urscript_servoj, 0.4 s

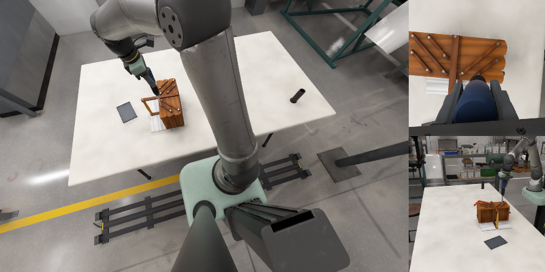R joints -23 25 12 92 -18 71 -56, 497 227 340, 2 -23 -97, -99 -11 1, 34. Torso joints 561. Base. Camera -11 134 789, 39 -11 -91, -28 -96 0
servoj([-0.3987, 0.4326, 0.2053, 1.6014, -0.3076, 1.2435, -0.9771])
rq_move(176)
set_torso([0.561])
set_base([0.000, 0.000, 0.0000])

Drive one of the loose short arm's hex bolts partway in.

servoj([-0.4080, 0.4317, 0.2087, 1.5980, -0.3071, 1.2502, -0.9658])
rq_move(199)
